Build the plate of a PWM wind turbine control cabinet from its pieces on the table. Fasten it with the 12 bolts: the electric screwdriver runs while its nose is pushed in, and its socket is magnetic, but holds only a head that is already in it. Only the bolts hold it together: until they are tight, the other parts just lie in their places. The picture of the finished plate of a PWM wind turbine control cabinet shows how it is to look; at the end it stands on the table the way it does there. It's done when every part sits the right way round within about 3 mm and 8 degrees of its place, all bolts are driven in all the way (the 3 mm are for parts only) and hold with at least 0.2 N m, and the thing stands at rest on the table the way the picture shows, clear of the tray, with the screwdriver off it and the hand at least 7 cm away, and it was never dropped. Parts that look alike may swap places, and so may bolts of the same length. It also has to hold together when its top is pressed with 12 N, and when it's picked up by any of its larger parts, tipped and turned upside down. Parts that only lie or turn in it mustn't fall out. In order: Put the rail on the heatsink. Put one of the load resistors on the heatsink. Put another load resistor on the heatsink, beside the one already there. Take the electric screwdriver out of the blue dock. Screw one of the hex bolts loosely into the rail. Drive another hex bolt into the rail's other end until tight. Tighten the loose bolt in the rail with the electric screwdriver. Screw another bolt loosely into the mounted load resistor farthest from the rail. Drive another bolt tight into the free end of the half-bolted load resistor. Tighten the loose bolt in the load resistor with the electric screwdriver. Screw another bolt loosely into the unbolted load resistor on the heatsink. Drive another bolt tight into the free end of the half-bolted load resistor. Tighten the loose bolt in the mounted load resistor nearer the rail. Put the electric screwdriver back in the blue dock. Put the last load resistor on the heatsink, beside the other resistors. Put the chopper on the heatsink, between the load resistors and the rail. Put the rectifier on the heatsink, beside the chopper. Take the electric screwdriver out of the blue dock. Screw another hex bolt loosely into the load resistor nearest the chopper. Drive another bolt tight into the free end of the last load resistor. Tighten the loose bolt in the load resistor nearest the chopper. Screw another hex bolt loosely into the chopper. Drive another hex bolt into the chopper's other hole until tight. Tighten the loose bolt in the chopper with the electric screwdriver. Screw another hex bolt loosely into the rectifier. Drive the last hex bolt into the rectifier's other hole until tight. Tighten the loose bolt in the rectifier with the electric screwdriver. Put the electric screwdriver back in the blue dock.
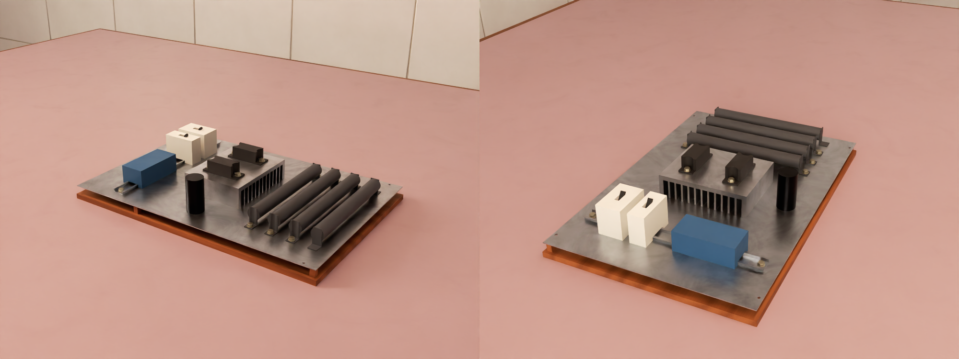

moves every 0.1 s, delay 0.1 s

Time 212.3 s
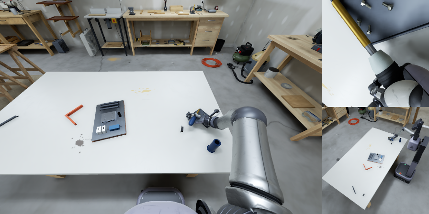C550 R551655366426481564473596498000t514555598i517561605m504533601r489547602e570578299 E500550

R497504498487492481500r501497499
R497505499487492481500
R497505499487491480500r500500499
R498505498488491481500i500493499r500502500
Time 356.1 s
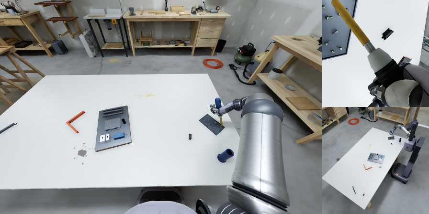C550 R585637363461546579428539442000t514555598i518560604m504531601r490546602e572568297 E500550

Rm501495497r499500500 B490528500
Rr500502501 B486537499
Rr500503501 B483546499
B480553500
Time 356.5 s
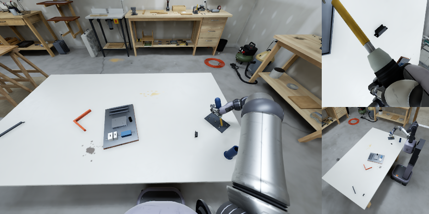C550 R585637362461547579429539442000t514556598i518560604m504531601r489546602e574567298 E500550

Rt502513492r500499500 B478558500
Rm500496498r500496498 B477560499
Rr500497499 B477562499
Rr500501500 B478561500
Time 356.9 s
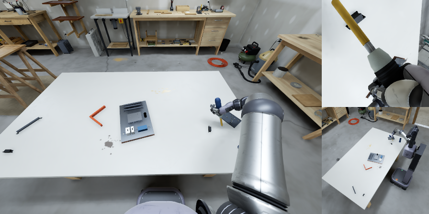C550 R585636363461547579429539442000t514555598i518560604m504531601r489545601e575567299 E500550

Rt502514491 B479559500
B480554499
Rr500499500 B482548499
Rr500498499 B485540500
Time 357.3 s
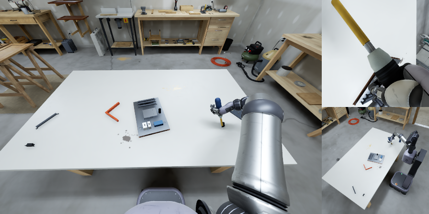C550 R586636363461547579429539442000t514556598i518560604m504532602r489547602e576568298 E500550

B488532500
Rr500501500 B492522500
Rr500501501 B496511500
hold
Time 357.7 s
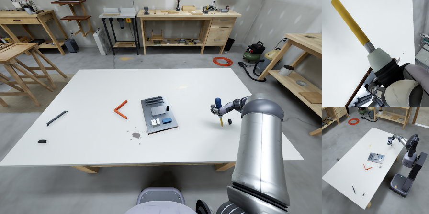C550 R586636363461546579429539442000t514556598i518560604m504532602r489546601e574568298 E500550

Rr500499500
Rr501500500
Rr500501500
hold
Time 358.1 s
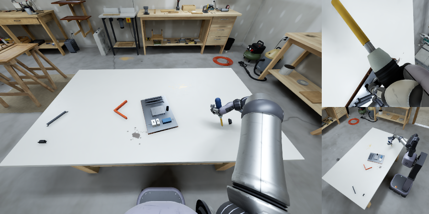C550 R585637363461546579428539442000t514556598i518560604m504532602r490546602e572568297 E500550

Rr500499500
Rr500498499
hold
Rm501495497r500501500
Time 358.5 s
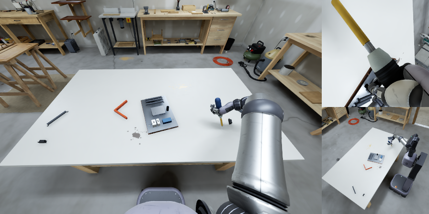C550 R585637363461546579428539442000t514556598i518560604m504532602r490545601e572568297 E500550

Rr500501501
hold
Rm501494496r500499500
Rr500501500
hold
Rm501495497r500501500
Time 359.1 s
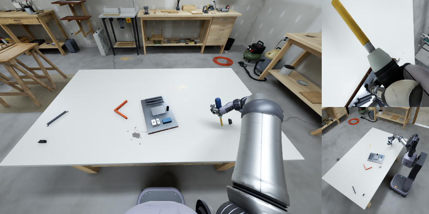C550 R585637363461546579428539442000t514556598i518560604m504531601r490547602e572568297 E500550

R498498498t502513492m501496498r500497499
R492497496r500496498
R485495494500501501500m501495497r500498499
R473492491501502501500t503514491m501495496r500502501
R460491487501503502500m501494496
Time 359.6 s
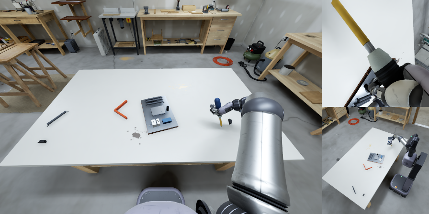C550 R583636362461546579428539442000t514555598i518560604m504531601r490544601e571566297 E500550

R449489483501503503500m501495497r500501501
R442489480501504503500m500496498
R440488480501504504500
R439487479501504503500
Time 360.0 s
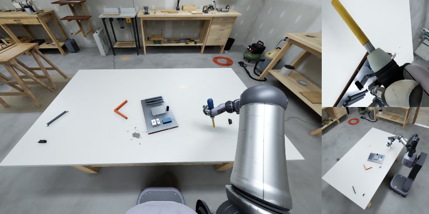C550 R570634358462543582425537446000t514556598i518560604m504531601r490546602e563554297 E500550

R439487479501504504500m501496498r500501500
R439487478501504503500m501497498
R439487478502504504500
R441487478502503503500t502513492m501496497r500498499
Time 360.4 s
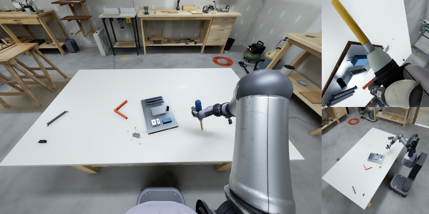C550 R551630352465540585421535450000t514556598i518560604m504531601r489547602e553542295 E500550

R448489481501503503500r500497499e482478487
R458491485
R470493489500502502500t503514491r500501500
R482496493r500503501
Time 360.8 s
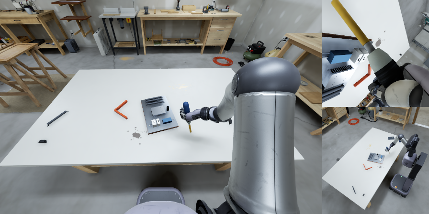C550 R534627347467537587418534454000t514555598i518560604m504531600r489545601e547535291 E500550

R491497496
Rr500499500
Rr501496498
Rm500497499
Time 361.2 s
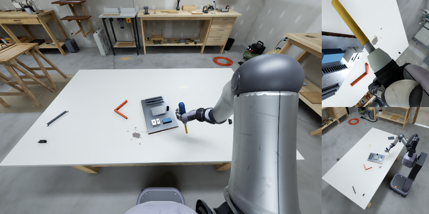C550 R529626345467536587417533455000t514556598i518560604m504531600r489547602e545533290 E500550

Rm500496498r500501500
R499499499r500501501
Rr499502501
Rm501496498r500499500
Rr499500500
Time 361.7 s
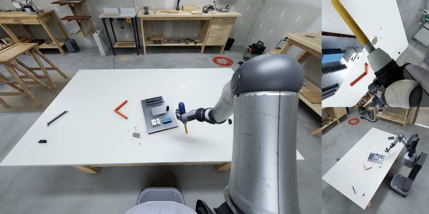C550 R529626345467536587417533455000t514556598i518560604m504531601r490546601e545533290 E500550

hold
Rm501495497r500501501
Rm501495496
Rr500501500
Rm501496497r500501500
Rm500497499
Rm500498500r501498499
Rr501497499
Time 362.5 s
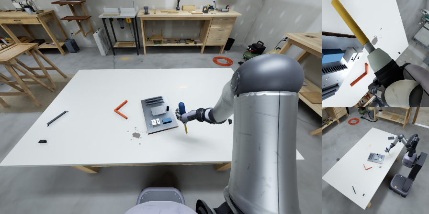C550 R529626345467536587417533455000t514556598i518560604m504531601r489547602e545533290 E500550

Rm500497498
Rm501496497r500499500
Rr499502501
hold
Rm501496498
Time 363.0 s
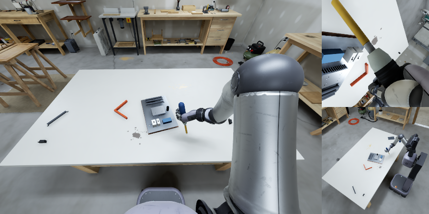C550 R529626345467536587417533455000t514556598i518560604m504531601r490545602e545533290 E500550

hold
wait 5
Rr500499499
hold
R498498501500500500500
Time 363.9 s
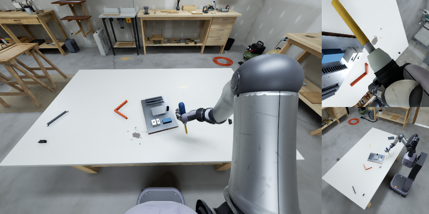C550 R529626345467536587417533455000t514556598i518560604m504531601r489546601e545533290 E500550

R496497505501500502500r501499500
R493495515503500504500m501495497
R490493524506500507500
R488491533508500510500i499492499
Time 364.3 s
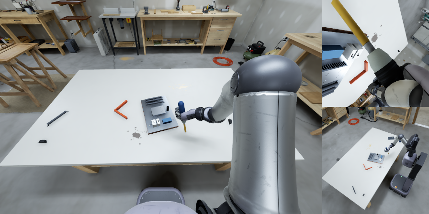C550 R528625348466533588416531456000t514556598i518560604m504531601r490545601e546534290 E500550

R486491538509500511500m501496497r500501500
R486491540510500512500
R486493540510500512500m500497498
R488496537509500512500r500498499
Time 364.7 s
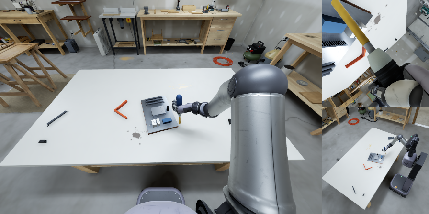C550 R524622360463520591413525459000t514556598i518561605m504531600r490546601e548540294 E500550

R490501532507500510500
R493509521505500507500m500498499
R496517511r499500500
R498522504
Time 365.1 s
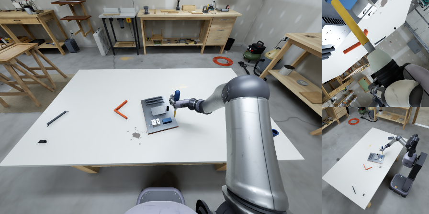C550 R521623370461509592410519460000t514556598i518561605m504532601r490544600e551549299 E500550

R499522500r500501501
R499516499r500501501
R499510499r500501501
Rr500501500
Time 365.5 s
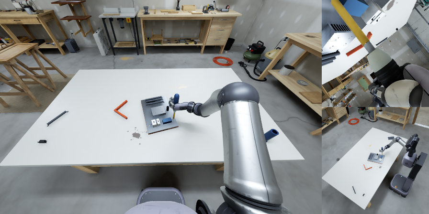C550 R521630371461508592410519460000t514556598i518561605m504532601r490545601e551556301 E500550

Rr500501500
hold
Rr500499500
Rr500498499
hold
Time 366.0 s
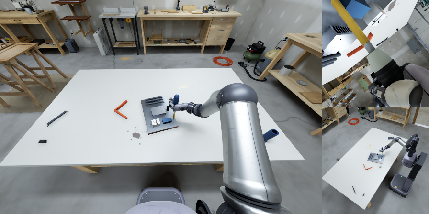C550 R521631371461508592410519460000t514556598i518561605m504532601r490546602e551557302 E500550

Rr500501500
Rr500501500
hold
Rr500499500
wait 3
Rr500501500
hold
hold
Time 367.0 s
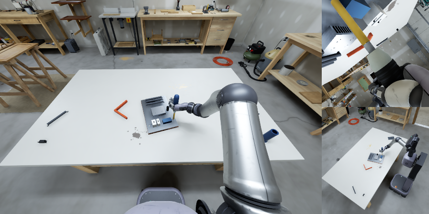C550 R521631371461508592410519460000t514556598i518561605m504532601r489546601e551557302 E500550

Rr500499500
Rm500498499
hold
hold
Rr500501501
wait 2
Rt502513492r500501500
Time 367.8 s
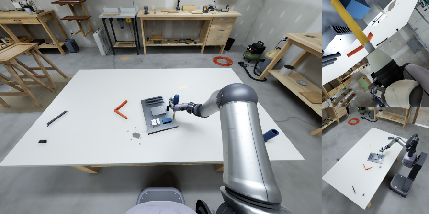C550 R521631371461508592410519460000t514556598i518561605m504532601r489546602e551557302 E500550

Rr500501500
hold
Rt502514491r500499499
Rm500498499r500498499
hold
Rr501498499
Rm500497499r500499500
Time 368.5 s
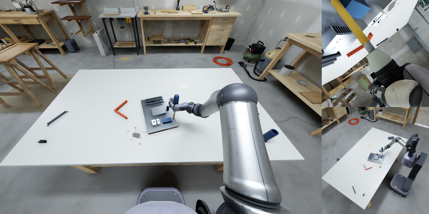C550 R521631371461508592410519460000t514556598i518560605m504532602r489545601e551557302 E500550

hold
R499499498
Rr500502501
R499500499t501513492
Rm500496498
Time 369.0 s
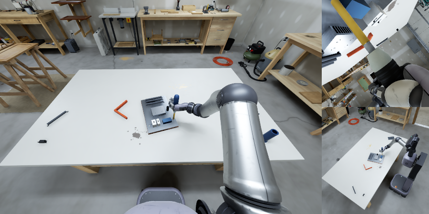C550 R521631371461508592410519460000t514556598i518560605m504533602r489545601e551557302 E500550

hold
R499498499t502514491r500499499
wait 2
Rr500498500
Rr500499500
R500499498t501513492m500496497
R500500498r500503501
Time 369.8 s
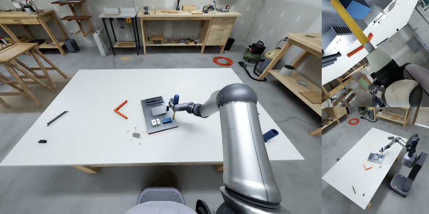C550 R521631371461508592410519460000t514556598i517560605m504532602r489545601e551558302 E500550

R500501499
R499501499m500497499r500501500
R499501499t502514491r500498499
Rr500497499
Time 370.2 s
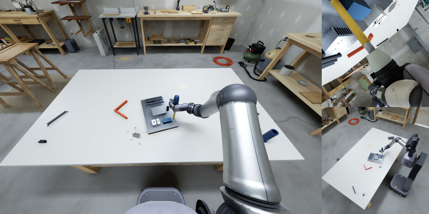C550 R521632371461508592410519460000t514555598i517560605m504532602r489547602e551558302 E500550

R499501499
Rt501513492m500496497r501500500
Rr500502501
hold
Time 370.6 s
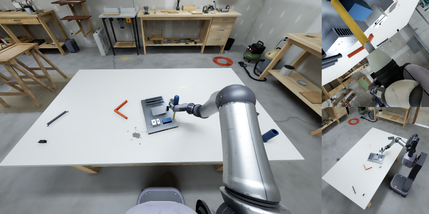C550 R521633371461508592410519460000t514555598i517560605m504532602r490545601e551559302 E500550

Rt501514491r500499500
Rm500497499r500499500
hold
Rr500501500
Rt501513492r500502500
hold
Rr500498499
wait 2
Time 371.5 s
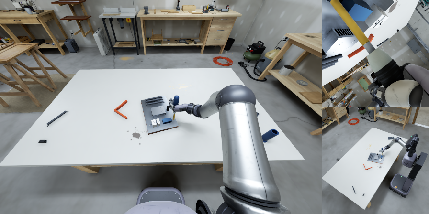C550 R521633371461508592410519460000t514555598i517560605m504532602r490546601e551559302 E500550

Rm500496497
Rr500501501
Rt502514491
R499499499
R499500498m500497499r500501500
hold
Rt501513492
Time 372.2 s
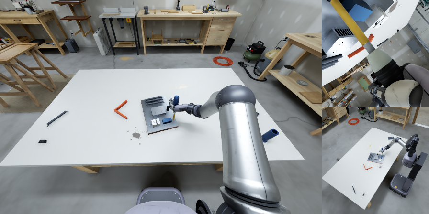C550 R521633371461508592410519460000t514556598i517560605m504532602r490546602e551559302 E500550

R499499497r500498499
hold
hold
R499498499
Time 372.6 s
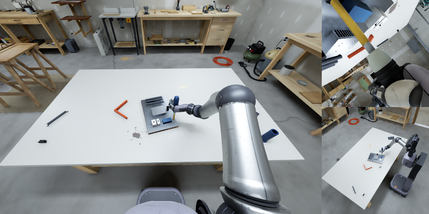C550 R521633371461508592410519460000t514555598i517560605m504532602r490545601e551559302 E500550

Rm500496497r500501501
hold
hold
Rm500497499r500501500
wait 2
Rr500498499
hold
Rm500496497
hold
Rt501514491r500501501
hold
Rm500497499
Rr500501500
R499499499
hold
R499500500r500498499
Rt501513492
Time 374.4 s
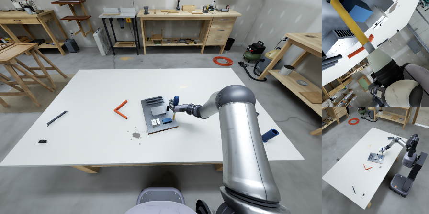C550 R521633371461508592410519460000t514556598i517560605m504532602r489547602e551559302 E500550

R499501499
Rm501496497
R499501499r500501501
Rt502514491m501495497
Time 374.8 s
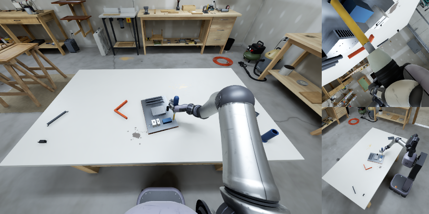C550 R521634371461508592410519460000t514555598i517560605m504532602r489545601e551560302 E500550

Ri500492498
Rr500501500
R500500499
hold
Rr500498499
Rr501497499
hold
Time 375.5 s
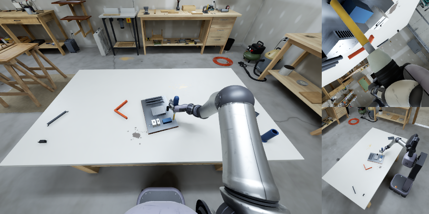C550 R521634371461509592410519460000t513556598i518560604m504531601r489547602e551560303 E500550

Rr500499500
Rr500501501
Rr500502501
Rr500503501
Rt503513492r500502500
Rr500499500
Rr500497499
hold
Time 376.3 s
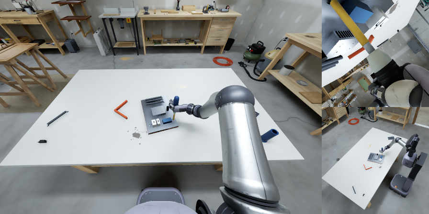C550 R521634371461509592410519460000t513555598i518560604m504531601r490547602e551560303 E500550

R499500499t503514491r499500500
Rr500502501
R499499499
R499498499
R499497499r500500499
Rt503513492m500497498r500499499
R498497498r500498499
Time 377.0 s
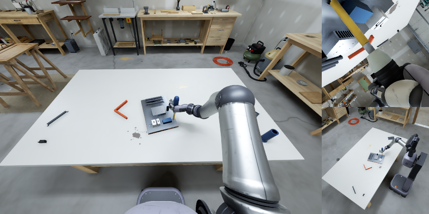C550 R521634371461509592410519460000t514556598i518560604m504531601r490547602e551559302 E500550

Rr500497499
R498497498t503514491m500497499
Rr500500501
R499498499r500502501
